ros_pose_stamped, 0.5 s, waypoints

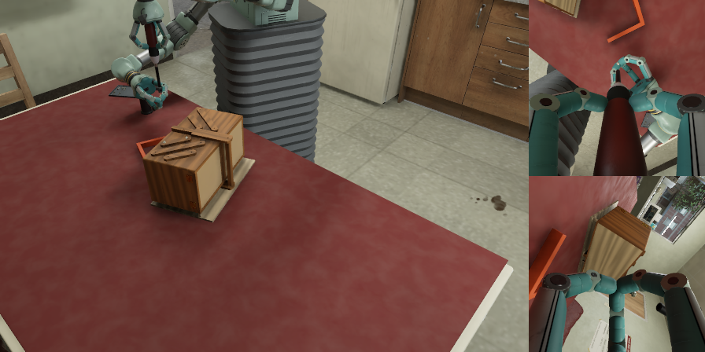R 467 165 127, -39 90 -19, -8 18 98, 1, tips 0 -9 130, 7 4 131, -7 4 131. L 460 151 316, 0 1 -100, 99 17 1, 27, tips 0 23 132, 18 -9 132, -18 -9 132. Base. Camera 634 1547 835, -29 -74 -61, -93 37 -1
right_pose: {position: {x: 0.4672, y: 0.1651, z: 0.1274}, orientation: {x: 0.156, y: -0.757, z: -0.622, w: 0.129}}
right_gripper: {position: 0.0006}
right_thumb: {thumb_x: 0.0000, thumb_y: -0.0087, thumb_z: 0.1303}
right_index: {index_x: 0.0071, index_y: 0.0036, index_z: 0.1309}
right_middle: {middle_x: -0.0072, middle_y: 0.0040, middle_z: 0.1309}
left_pose: {position: {x: 0.4600, y: 0.1507, z: 0.3161}, orientation: {x: -0.643, y: -0.766, z: -0.006, w: 0.003}}
left_gripper: {position: 0.0266}
left_thumb: {thumb_x: 0.0000, thumb_y: 0.0235, thumb_z: 0.1318}
left_index: {index_x: 0.0183, index_y: -0.0093, index_z: 0.1317}
left_middle: {middle_x: -0.0179, middle_y: -0.0086, middle_z: 0.1317}
base: {forward: 0.0000, left: 0.0000, turn_left: 0.000}

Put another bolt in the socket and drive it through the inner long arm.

right_pose: {position: {x: 0.4671, y: 0.1649, z: 0.1277}, orientation: {x: 0.156, y: -0.757, z: -0.621, w: 0.129}}
right_thumb: {thumb_x: 0.0000, thumb_y: -0.0089, thumb_z: 0.1304}
right_index: {index_x: 0.0047, index_y: 0.0027, index_z: 0.1292}
right_middle: {middle_x: -0.0048, middle_y: 0.0030, middle_z: 0.1292}
left_pose: {position: {x: 0.4646, y: 0.1600, z: 0.3028}, orientation: {x: -0.537, y: -0.844, z: -0.004, w: 0.004}}
left_gripper: {position: 0.0116}
left_thumb: {thumb_x: 0.0010, thumb_y: 0.0066, thumb_z: 0.1208}
left_index: {index_x: -0.0007, index_y: 0.0037, index_z: 0.1157}
left_middle: {middle_x: -0.0019, middle_y: 0.0014, middle_z: 0.1197}
